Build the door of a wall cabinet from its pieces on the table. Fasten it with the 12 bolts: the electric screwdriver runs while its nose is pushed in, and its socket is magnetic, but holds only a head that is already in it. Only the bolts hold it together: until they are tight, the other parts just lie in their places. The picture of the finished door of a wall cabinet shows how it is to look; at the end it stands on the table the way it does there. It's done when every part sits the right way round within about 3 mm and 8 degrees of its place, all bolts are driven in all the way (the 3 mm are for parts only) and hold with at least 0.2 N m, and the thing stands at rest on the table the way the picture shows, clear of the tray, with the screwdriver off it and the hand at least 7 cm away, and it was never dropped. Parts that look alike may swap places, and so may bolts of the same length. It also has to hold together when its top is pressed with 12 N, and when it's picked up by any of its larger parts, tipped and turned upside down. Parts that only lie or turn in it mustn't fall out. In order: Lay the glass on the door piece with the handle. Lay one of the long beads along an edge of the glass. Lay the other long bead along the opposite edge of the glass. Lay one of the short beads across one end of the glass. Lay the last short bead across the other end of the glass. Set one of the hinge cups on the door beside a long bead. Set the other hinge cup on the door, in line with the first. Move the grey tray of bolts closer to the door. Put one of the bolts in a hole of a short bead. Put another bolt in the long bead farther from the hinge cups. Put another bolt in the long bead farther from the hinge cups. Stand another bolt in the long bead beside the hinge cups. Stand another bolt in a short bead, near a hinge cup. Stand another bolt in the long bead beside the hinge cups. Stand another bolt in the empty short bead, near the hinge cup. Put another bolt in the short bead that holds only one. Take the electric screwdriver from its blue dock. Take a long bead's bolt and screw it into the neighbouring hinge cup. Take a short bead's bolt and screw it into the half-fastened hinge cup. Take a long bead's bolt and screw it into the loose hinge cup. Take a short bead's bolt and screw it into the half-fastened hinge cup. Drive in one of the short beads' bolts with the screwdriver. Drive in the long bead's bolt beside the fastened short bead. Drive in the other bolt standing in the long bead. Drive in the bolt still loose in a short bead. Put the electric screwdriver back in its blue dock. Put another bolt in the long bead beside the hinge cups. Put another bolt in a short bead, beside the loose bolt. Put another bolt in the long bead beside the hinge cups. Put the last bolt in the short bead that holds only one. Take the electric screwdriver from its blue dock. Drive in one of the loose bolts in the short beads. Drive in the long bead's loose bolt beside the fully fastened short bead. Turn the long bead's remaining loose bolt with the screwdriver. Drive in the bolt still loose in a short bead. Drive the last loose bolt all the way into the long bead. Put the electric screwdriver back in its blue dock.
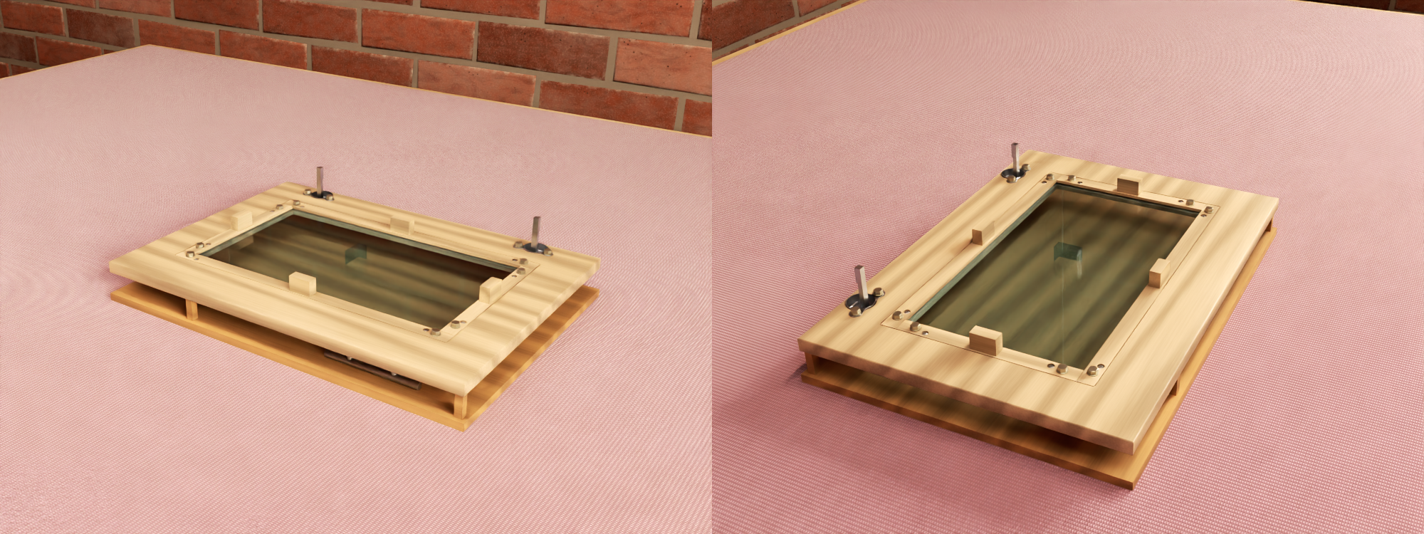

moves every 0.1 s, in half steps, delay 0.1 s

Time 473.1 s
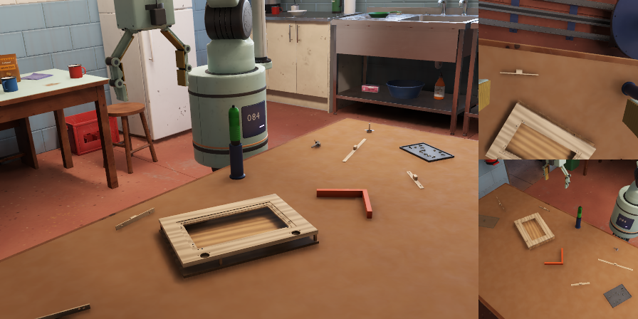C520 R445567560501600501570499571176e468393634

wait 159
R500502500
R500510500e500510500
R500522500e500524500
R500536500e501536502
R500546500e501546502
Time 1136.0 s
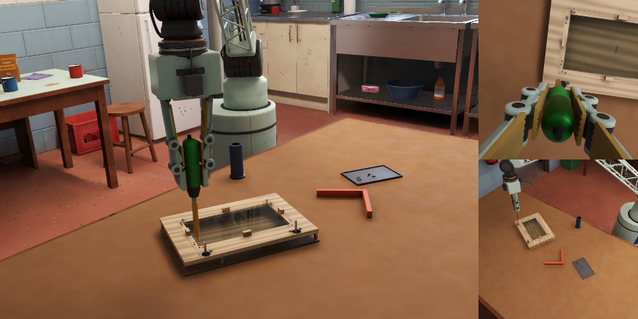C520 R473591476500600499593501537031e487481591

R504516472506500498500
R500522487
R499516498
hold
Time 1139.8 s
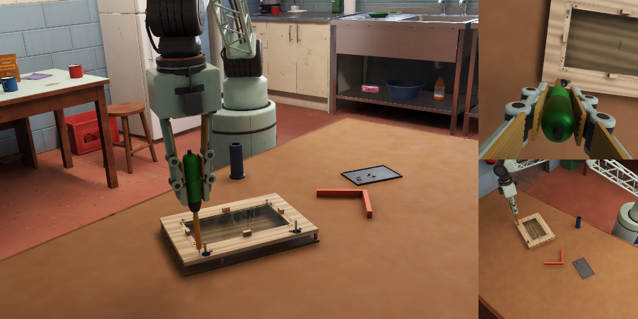C520 R473597475501600503593498537031e486486587

R501504502
R498502501
R498502501
hold
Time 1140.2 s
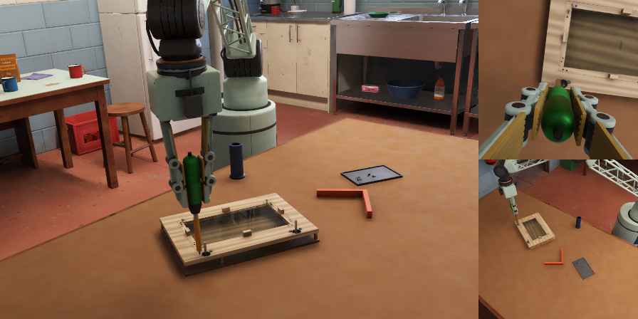C520 R473598475500600503593499537031e486486588

hold
hold
hold
hold
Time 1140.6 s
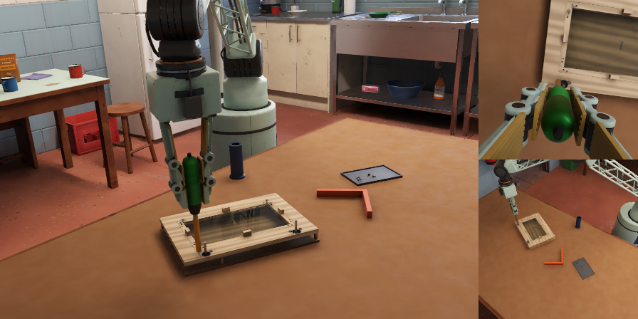C520 R473599475501600503593498537031e486486587

hold
hold
R500500500
R500502500
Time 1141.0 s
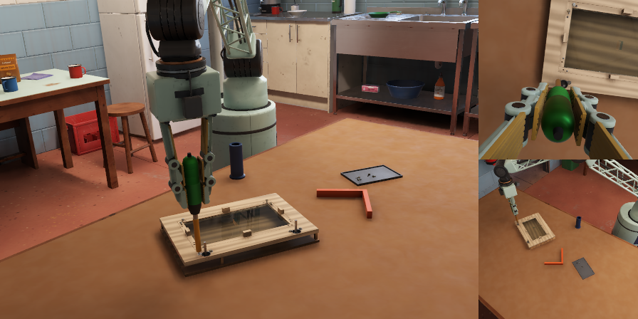C520 R473599475501600503593498537031e486486587

R500504500
R500504500
R500504500
R500506500
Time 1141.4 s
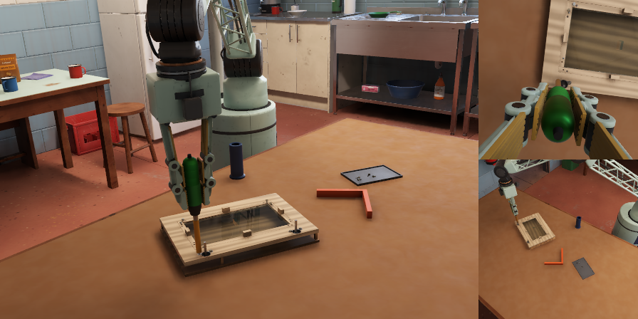C520 R473599475501600503593498537031e486487587

R500508500
R501510502
hold
hold
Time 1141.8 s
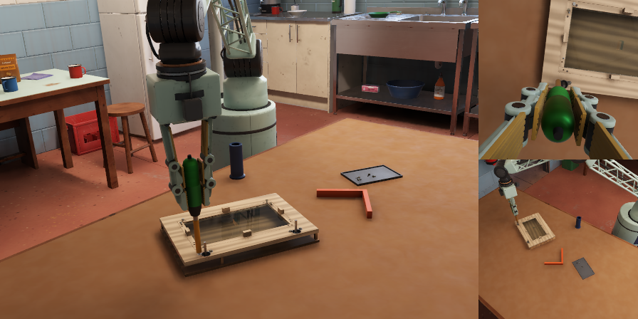C520 R473600475501600503593498537031e486487587

hold
hold
R500506500
hold
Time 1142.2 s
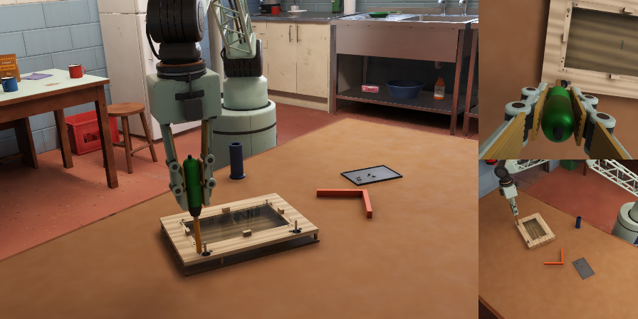C520 R473600475501600502593498537031e486486588

hold
R501508502
hold
hold
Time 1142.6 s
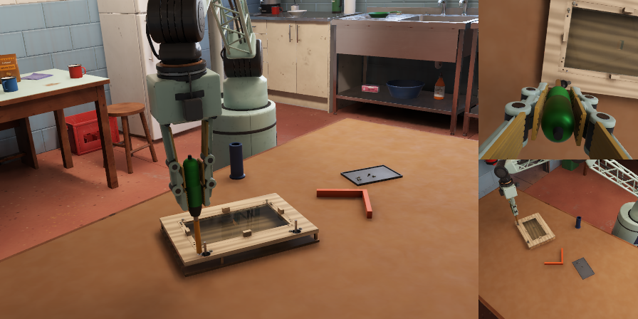C520 R473600475501600502593498537031e486486588

R500508500
hold
hold
R501508502
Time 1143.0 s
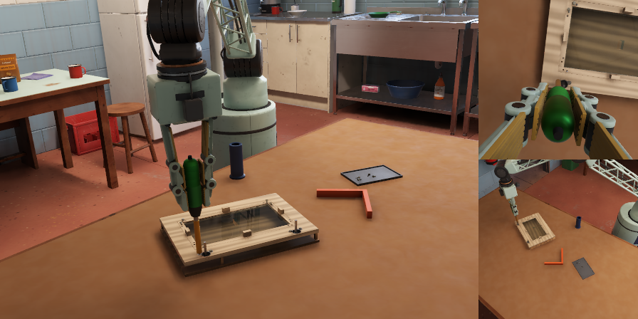C520 R473600475501600502593499537031e486486587

hold
R498508501
R498510501
hold
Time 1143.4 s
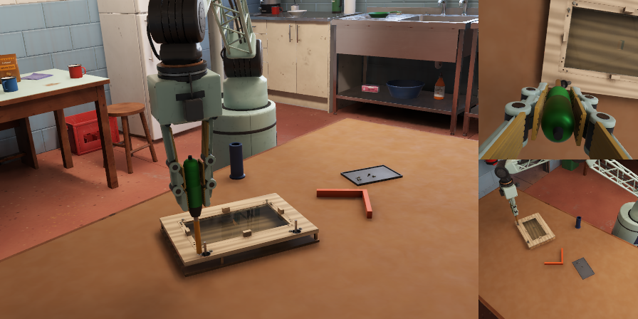C520 R473600475501600502593499537031e486486587

R501508502
R501508502
hold
R498510501
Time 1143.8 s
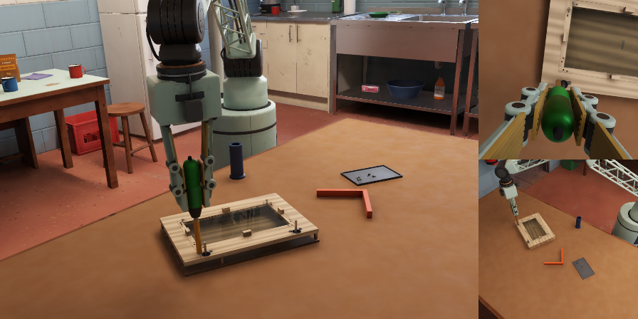C520 R473600475501600502593499537031e486486588

hold
R499510502
hold
hold
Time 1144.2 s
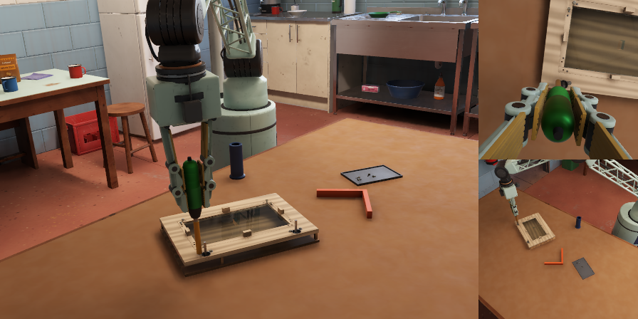C520 R473601475501600502593498537031e486486588

hold
hold
hold
hold
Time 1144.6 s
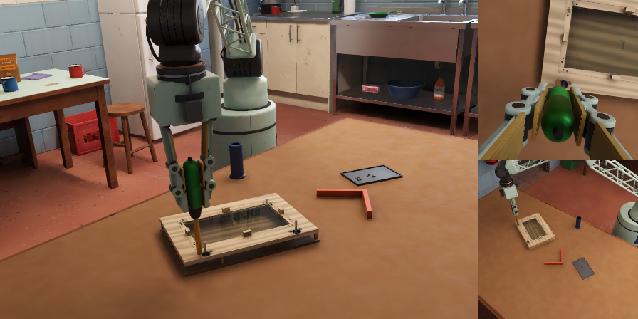C520 R473601475501600502593498537031e486486588

hold
hold
hold
hold
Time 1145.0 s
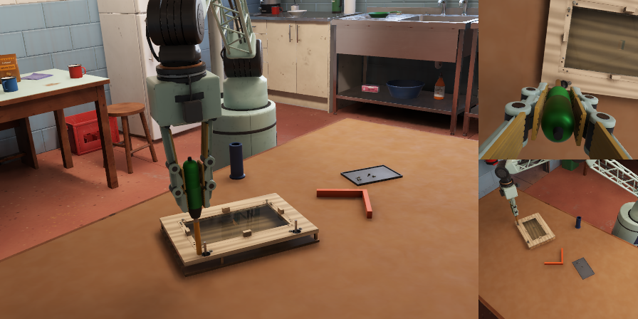C520 R473601475501600502593498537031e486486588

hold
hold
hold
hold
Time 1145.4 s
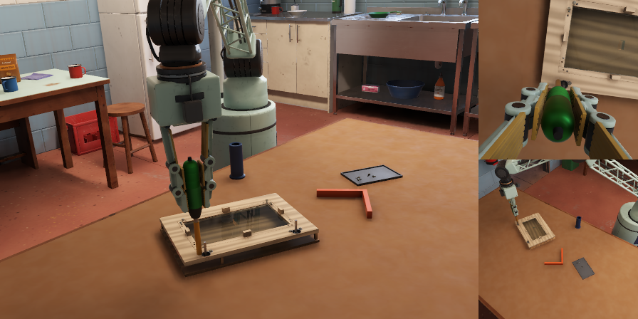C520 R473601475501600502593498537031e486486588

hold
hold
hold
hold
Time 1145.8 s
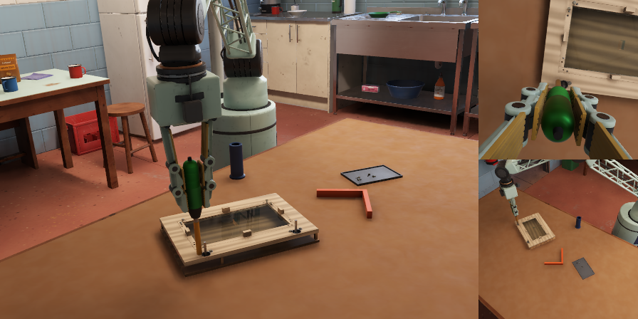C520 R473601475501600502593498537031e486486588

hold
hold
hold
R501502502
R500494500
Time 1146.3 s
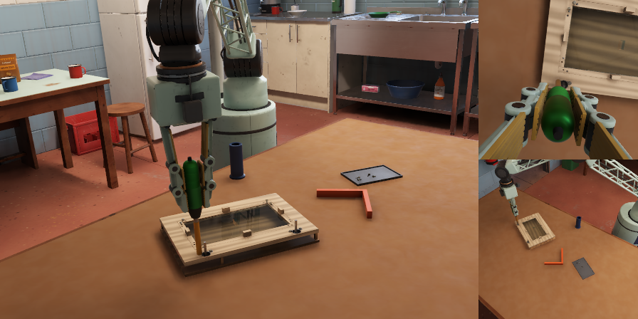C520 R473601475501600502593498537031e486486588

R500492500
R500494500
R501492502
hold
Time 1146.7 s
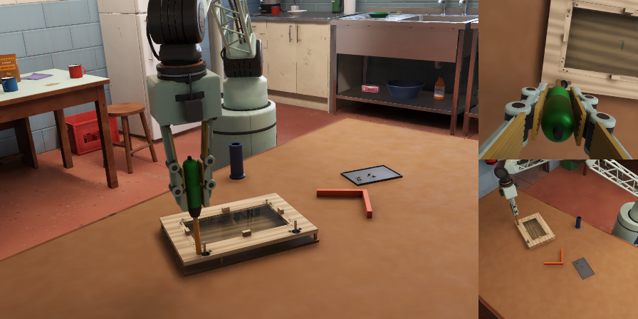C520 R473600475500600503593499537031e486486588

R502494501
R499498498
hold
R496498501
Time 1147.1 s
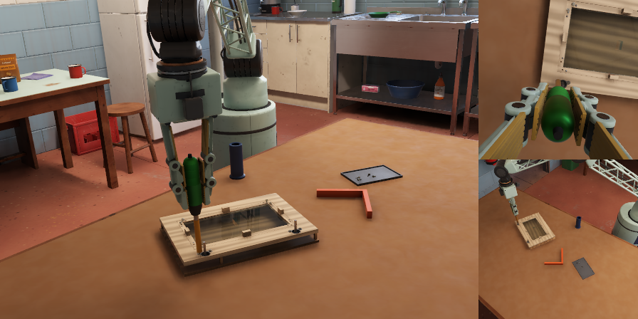C520 R473599475500600503593499537031e486486588

R498496501
R500494500
R501496502
hold
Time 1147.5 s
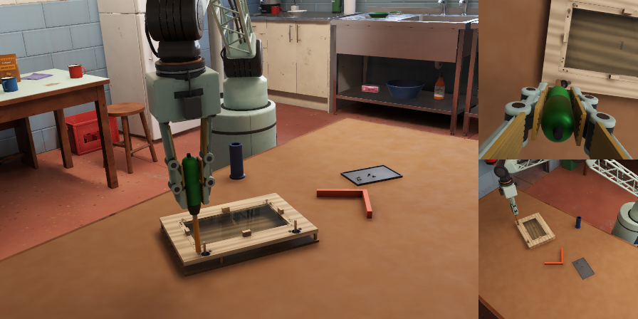C520 R473599475501600503593498537031e486486588

hold
hold
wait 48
R502496499
R502492499
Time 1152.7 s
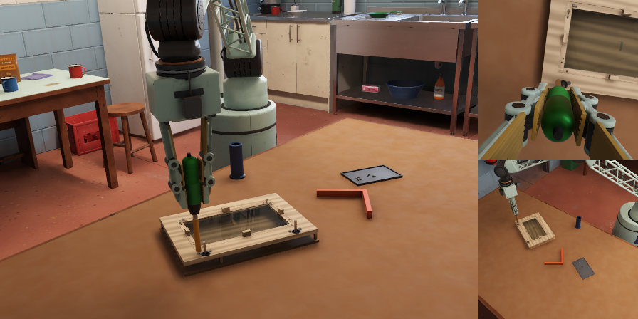C520 R473599475501600503593498537031e486486588

R502482499
R501470502
R496464507
R489466518497500497500
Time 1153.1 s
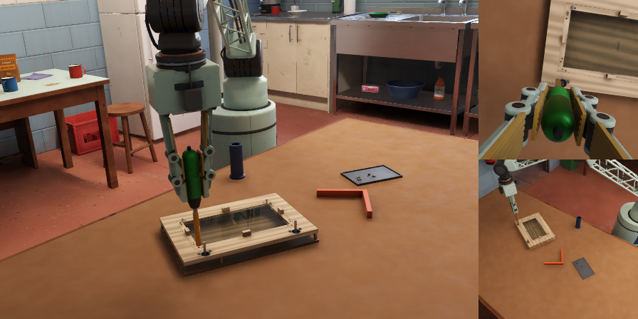C520 R473594476500600503593499537031e486484589

R477480536494500493500
R467494558491500490500
R461504572490500488500
R461502580490500486500
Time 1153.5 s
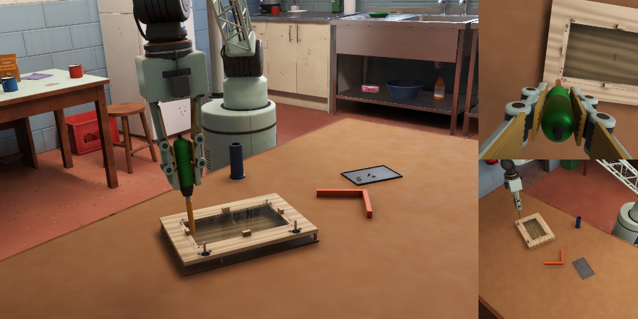C520 R468592484505600497593496537031e483474597

R459500581492500486500
R455504582492500488500
R458506579493500490500
R464506575493500490500
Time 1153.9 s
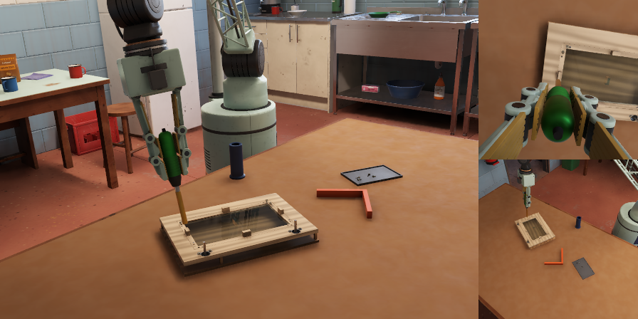C520 R458594504516598486592490538031e473455616

R473506558497500490500
R482510537500500494500
R492508515
R497502505
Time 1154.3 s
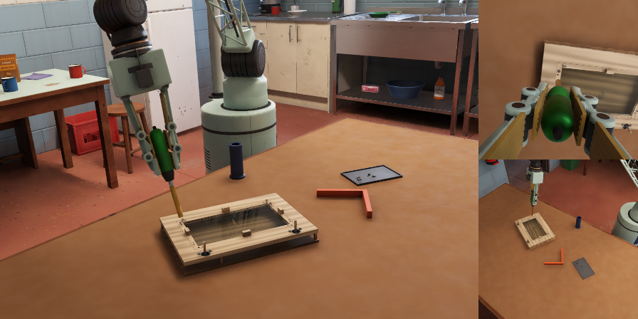C520 R454596513521596484592487538031e468451622

hold
hold
hold
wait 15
R499500504498500501500
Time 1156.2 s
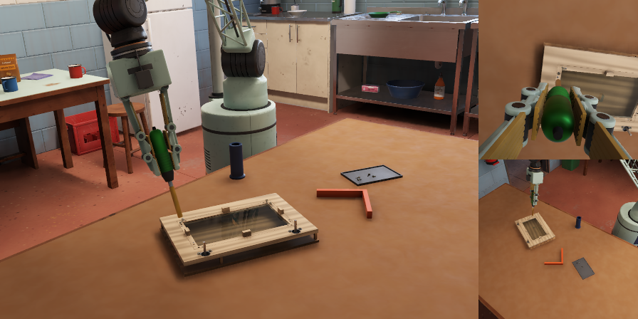C520 R454596513520597484592487538031e468451622

R501502510497500503500
R500504515497502503500
R501506516497502503500
R501508516497500505500
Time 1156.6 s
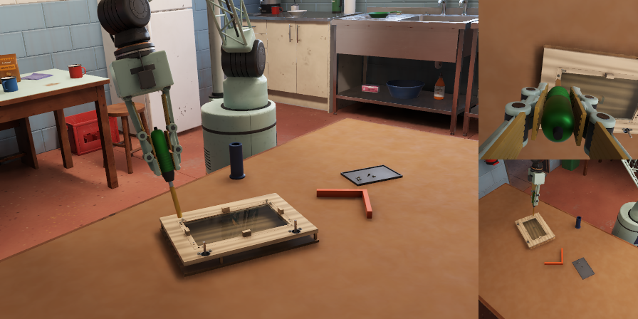C520 R454597515519597482592489537031e469450624

R502506514497500505500
R502506508
R503506503
R502506499
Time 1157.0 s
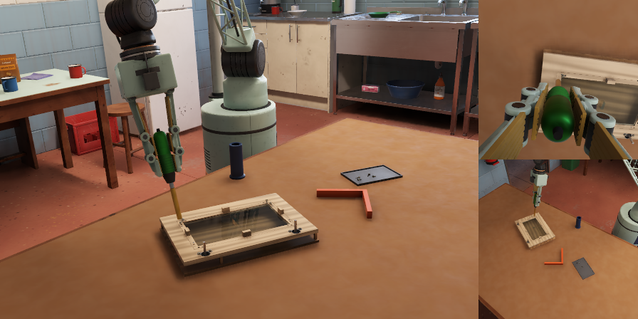C520 R455599517516597480592492537031e470448626

R501504498
R499504498
R500502500
R501500502
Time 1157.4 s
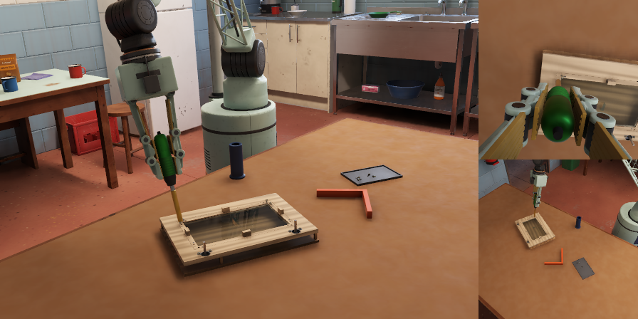C520 R455600517517597481592492537031e470449625

hold
hold
hold
hold
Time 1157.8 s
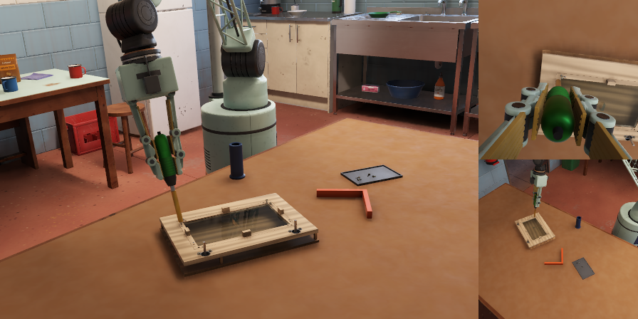C520 R455600517516597480592492537031e470448625

hold
hold
R499500502
R497502503
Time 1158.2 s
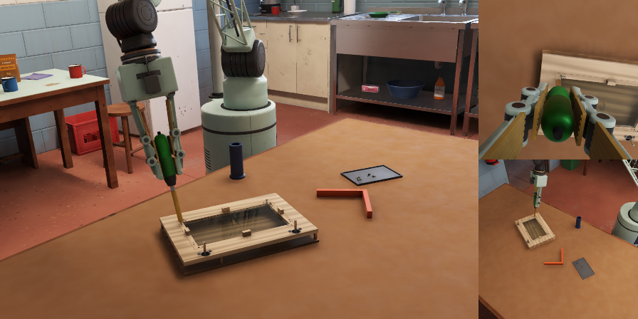C520 R455600517517597480592492537031e470448625

hold
hold
hold
R500500500
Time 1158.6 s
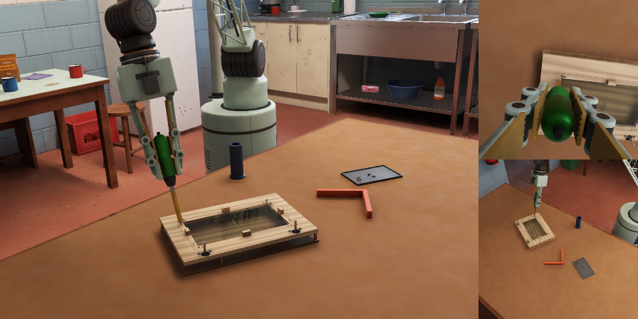C520 R455600517517596480592492537031e470448625

R501500498
R503500495
hold
hold
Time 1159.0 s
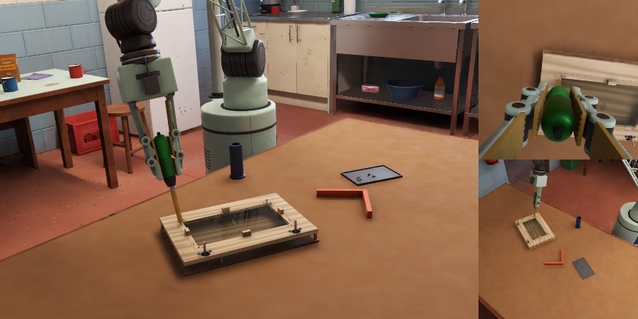C520 R455600517517597481592492537031e470449625

hold
hold
hold
hold
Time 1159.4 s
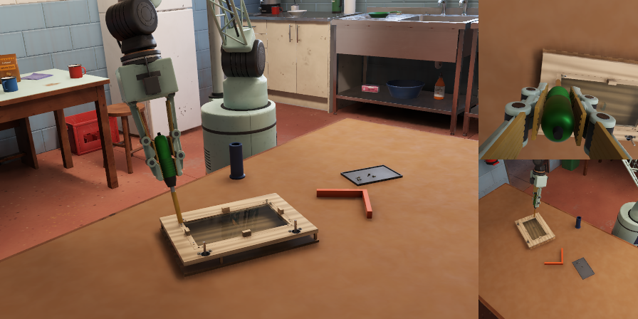C520 R455601517516597480592492537031e470449625

R502498499
R507498494506500505500
R511496486513500509500
R517494480518500511500
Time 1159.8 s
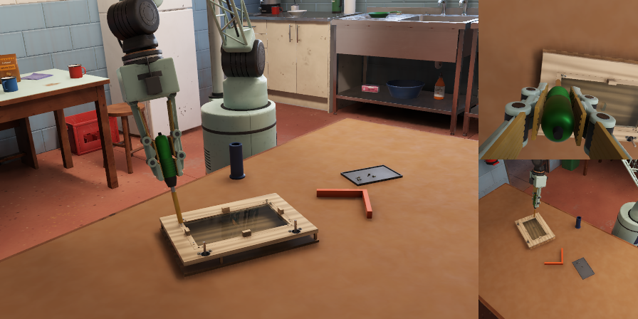C520 R456600516515597483593493537031e471449624

R518496476518500513500
R519498474519500515500
R517498474519500515500
R513502480514500511500
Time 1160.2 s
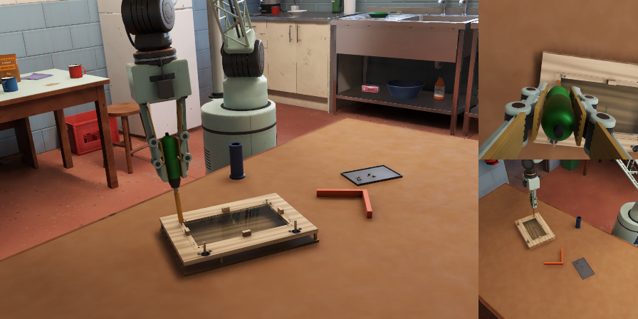C520 R459599511504600499593496536031e477456615

R507504488506500505500
R503506495
R500508500498500501500
R500508500
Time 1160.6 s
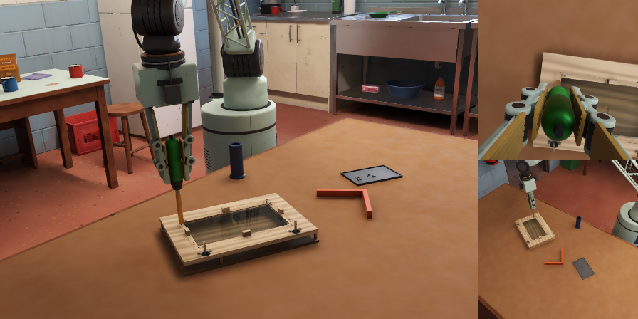C520 R460600509500600504593498536031e480461609

R500510500
R498508501
hold
hold
